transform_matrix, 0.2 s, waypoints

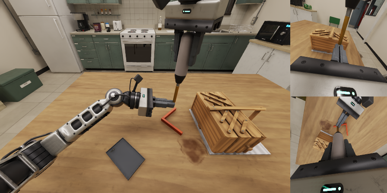R 423 -101 386, 9 -9 -99, 71 71 0, 35. L 422 -90 216, 0 -99 -12, -100 0 0, 2. Base. Camera 126 2 486, 78 2 -62, 2 -100 0
right matrix: -0.700 0.708 0.093 0.423 0.702 0.706 -0.091 -0.101 -0.130 0.002 -0.992 0.386; gripper: 0.035
left matrix: 0.000 -1.000 0.000 0.422 -0.118 0.000 -0.993 -0.090 0.993 0.000 -0.118 0.216; gripper: 0.002
base: 0.000 0.000 0.000

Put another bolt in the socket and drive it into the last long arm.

right matrix: -0.700 0.708 0.091 0.423 0.702 0.706 -0.091 -0.101 -0.128 0.001 -0.992 0.386; gripper: 0.026
left matrix: 0.000 -1.000 0.000 0.421 -0.113 0.000 -0.994 -0.090 0.994 0.000 -0.113 0.218; gripper: 0.000
